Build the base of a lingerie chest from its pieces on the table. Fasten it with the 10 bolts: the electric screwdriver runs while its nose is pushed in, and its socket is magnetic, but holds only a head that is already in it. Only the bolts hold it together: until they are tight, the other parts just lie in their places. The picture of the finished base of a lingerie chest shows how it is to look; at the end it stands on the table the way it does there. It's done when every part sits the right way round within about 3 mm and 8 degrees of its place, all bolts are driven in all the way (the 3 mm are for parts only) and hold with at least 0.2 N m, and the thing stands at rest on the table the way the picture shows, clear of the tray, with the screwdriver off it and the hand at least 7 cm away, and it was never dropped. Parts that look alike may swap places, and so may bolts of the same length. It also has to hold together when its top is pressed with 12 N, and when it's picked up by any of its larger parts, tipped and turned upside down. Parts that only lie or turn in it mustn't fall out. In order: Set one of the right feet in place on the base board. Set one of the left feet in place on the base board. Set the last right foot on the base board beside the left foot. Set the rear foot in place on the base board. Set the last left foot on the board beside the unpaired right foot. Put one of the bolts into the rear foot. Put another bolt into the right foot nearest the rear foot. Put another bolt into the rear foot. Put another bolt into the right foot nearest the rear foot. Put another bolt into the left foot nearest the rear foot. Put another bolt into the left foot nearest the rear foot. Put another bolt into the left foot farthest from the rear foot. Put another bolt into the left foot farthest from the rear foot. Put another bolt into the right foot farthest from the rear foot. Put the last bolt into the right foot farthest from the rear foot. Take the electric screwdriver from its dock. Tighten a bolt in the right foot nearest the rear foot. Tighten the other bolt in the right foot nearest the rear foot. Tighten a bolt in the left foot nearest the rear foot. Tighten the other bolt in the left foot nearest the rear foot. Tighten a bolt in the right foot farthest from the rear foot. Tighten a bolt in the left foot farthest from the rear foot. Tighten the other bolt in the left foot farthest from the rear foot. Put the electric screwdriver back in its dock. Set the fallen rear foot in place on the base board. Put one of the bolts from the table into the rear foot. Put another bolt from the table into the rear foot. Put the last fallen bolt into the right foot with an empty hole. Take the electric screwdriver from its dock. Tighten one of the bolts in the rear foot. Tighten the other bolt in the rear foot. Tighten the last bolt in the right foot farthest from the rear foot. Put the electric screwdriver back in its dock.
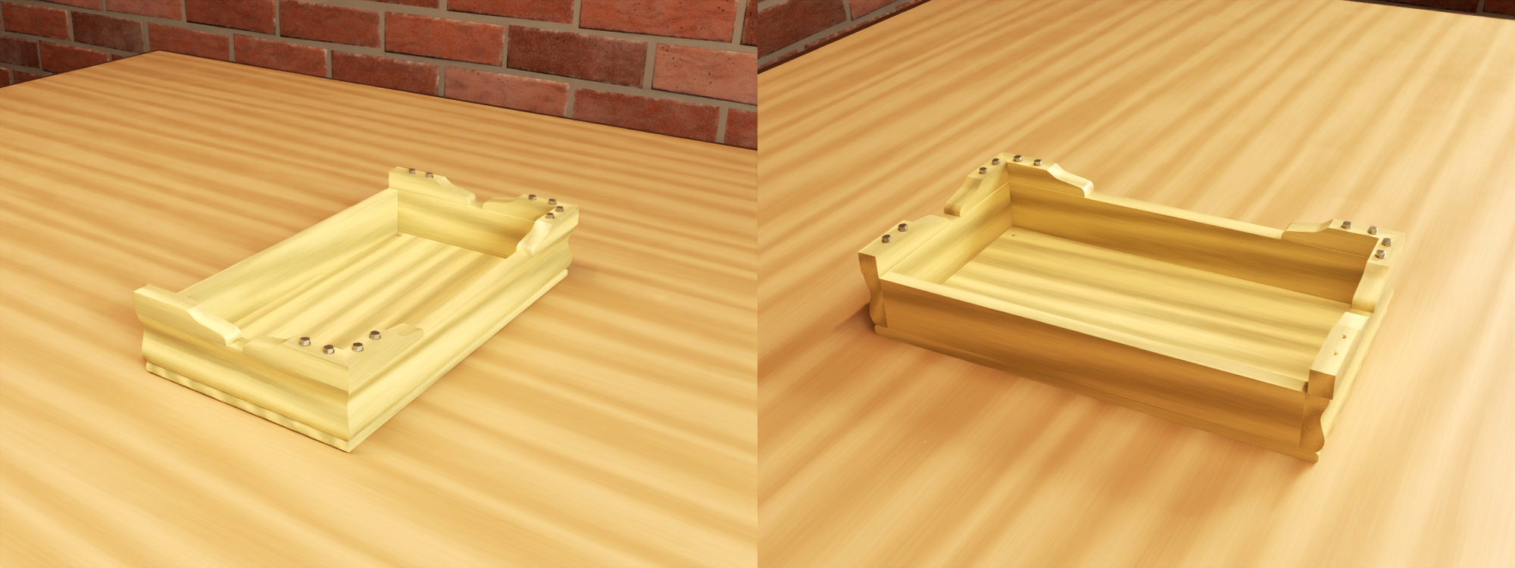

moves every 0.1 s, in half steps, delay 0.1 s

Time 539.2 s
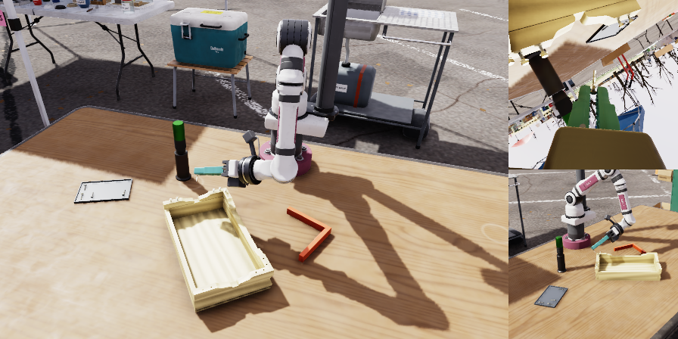C534 R469639453415532542447446435006

R558512483553448499500
R553516482549454501500
R548520484546458502500
R536522489537466503500
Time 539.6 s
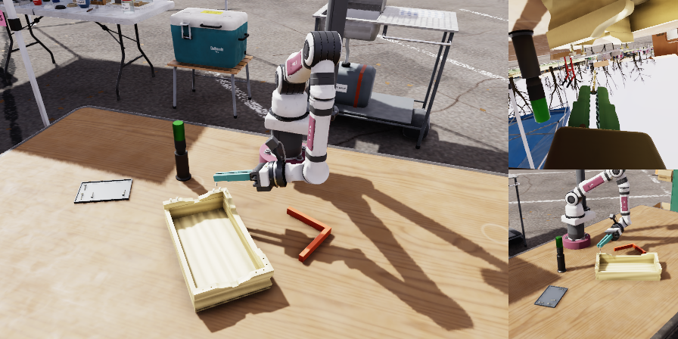C534 R480641450404521518477476406006

R525522493527476503500
R513518495516488503500
R506514498
R502508499502500499500
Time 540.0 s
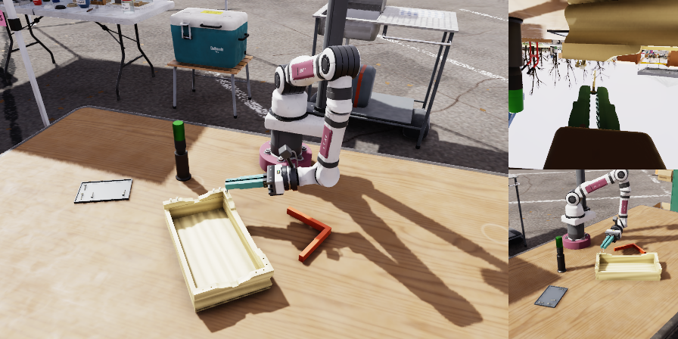C534 R486645448401516503496496400006

hold
hold
hold
hold
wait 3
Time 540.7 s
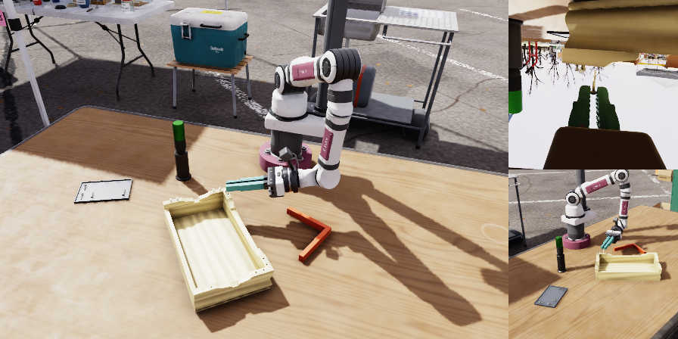C534 R486646448401517504496497400006

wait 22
R499504498
R499506498499500503500
R500506500
R500504500
R500504500
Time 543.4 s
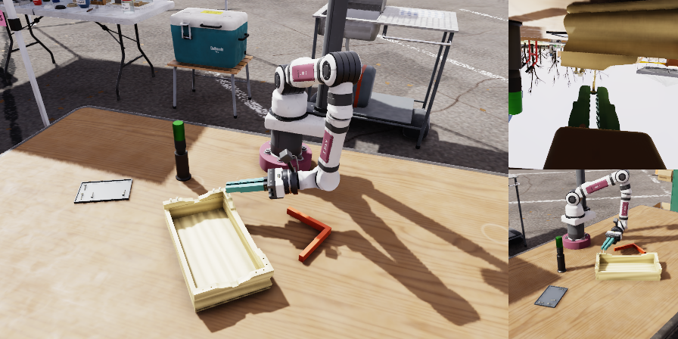C534 R486647448401515504496496400006

hold
R499502498
hold
R500500500
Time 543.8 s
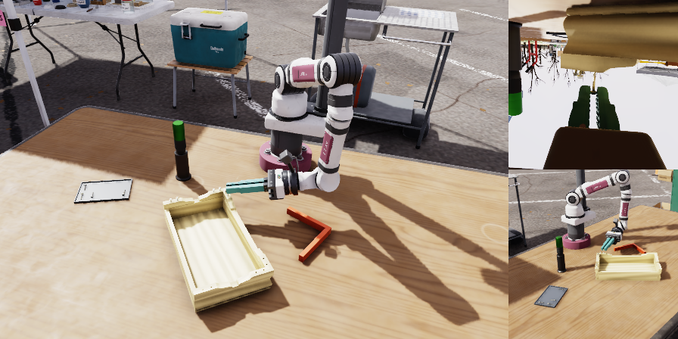C534 R486647447401515503496496400006

R503500501
R501500502
R499502503
R498504501
